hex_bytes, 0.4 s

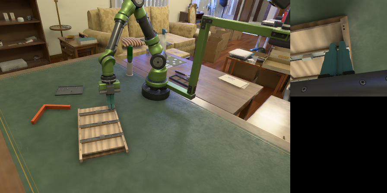R -139 517 728, 6 98 -16, 95 0 31, 5. Camera 1331, 3 53 85, 100 -5 0

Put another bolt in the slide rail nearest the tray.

80F813820800800800FFF
